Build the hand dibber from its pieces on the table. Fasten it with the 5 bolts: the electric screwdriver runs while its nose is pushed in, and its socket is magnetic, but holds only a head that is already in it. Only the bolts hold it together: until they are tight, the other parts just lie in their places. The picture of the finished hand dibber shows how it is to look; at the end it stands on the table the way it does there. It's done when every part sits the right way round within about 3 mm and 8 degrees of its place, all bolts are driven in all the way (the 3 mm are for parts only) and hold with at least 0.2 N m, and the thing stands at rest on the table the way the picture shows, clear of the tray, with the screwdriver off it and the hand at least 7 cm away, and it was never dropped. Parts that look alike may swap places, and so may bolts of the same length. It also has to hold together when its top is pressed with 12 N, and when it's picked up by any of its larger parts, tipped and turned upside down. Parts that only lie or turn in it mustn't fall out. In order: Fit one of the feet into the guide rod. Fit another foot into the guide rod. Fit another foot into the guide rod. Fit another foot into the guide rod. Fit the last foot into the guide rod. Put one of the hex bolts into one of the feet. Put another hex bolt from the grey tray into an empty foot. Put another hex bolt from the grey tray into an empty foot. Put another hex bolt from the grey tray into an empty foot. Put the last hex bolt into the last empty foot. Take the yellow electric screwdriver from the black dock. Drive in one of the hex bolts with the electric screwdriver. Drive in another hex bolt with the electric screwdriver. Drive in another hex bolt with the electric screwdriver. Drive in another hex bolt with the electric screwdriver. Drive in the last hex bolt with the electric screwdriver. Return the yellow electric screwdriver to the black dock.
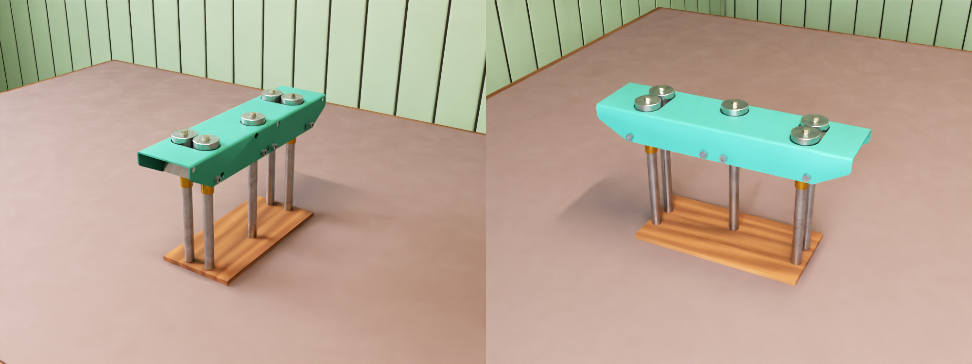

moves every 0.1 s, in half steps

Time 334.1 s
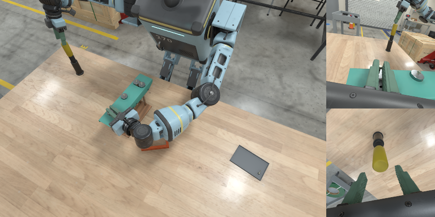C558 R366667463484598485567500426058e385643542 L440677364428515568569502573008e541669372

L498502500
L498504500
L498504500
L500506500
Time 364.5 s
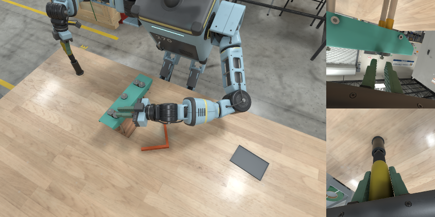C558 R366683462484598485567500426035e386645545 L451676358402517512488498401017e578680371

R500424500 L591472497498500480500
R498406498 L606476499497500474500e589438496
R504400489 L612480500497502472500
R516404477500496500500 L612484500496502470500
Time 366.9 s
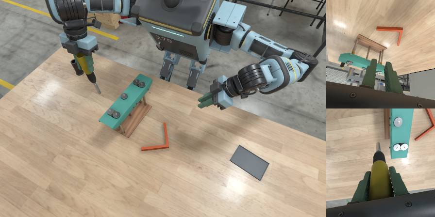C558 R429634377493598480593500463035e405611452 L533663358435576508487499401017e632646390

R558498420498488500500
R550510428498492500500
R530518452
R513522481
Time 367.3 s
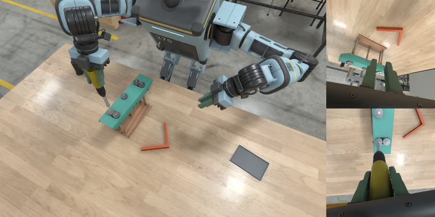C558 R440636362494598480595500470035e419611441 L534663358435576508487499401017e632646390

R500516498
hold
R498500502
hold
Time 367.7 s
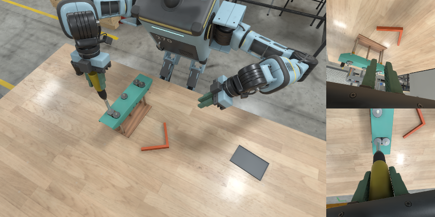C558 R440638362494598479595500469035e418612440 L533663358435576508487499401017e632646390

hold
hold
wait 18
R500502500
R500508500
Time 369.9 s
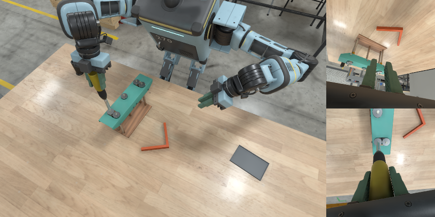C558 R440638362494598479595500469035e418613441 L533663358435576508487499401017e632646390

R498510500
R498510500
R500510500
R502510500
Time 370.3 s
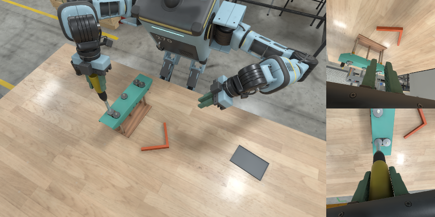C558 R440641361494597479595499469035e417614441 L533663358435576508487499401017e632646390

R500512500
R500516500
R500516498
R500516498e498500500
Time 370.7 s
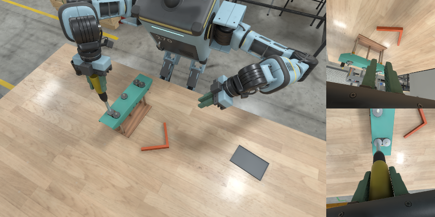C558 R440642361494597478595499469035e416614441 L533663358435576508487499401017e632646390

R500516498 Le498504498
hold
R500514498
hold
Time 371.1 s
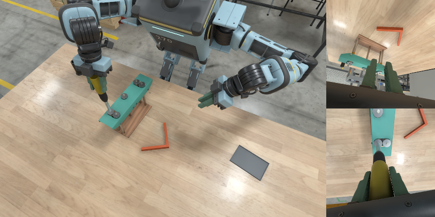C558 R440642362493597479595500469035e416614441 L534663358435576508487499401017e632647390

hold
hold
R502512498
hold
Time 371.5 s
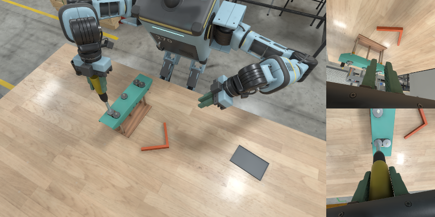C558 R440643362494597479595500469035e416614441 L533663358435576508487499401017e632647390

hold
R500512498
hold
hold
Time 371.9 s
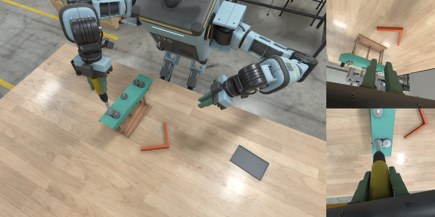C558 R440643362493597479595500469035e416614441 L533663358435576508487499401017e632647390

R500512498
hold
hold
R500512498
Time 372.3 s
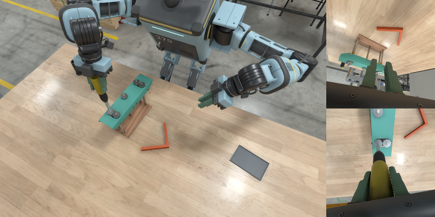C558 R440643362493597479595500469035e416614441 L533663358435576508487499401017e632647390

hold
hold
hold
hold
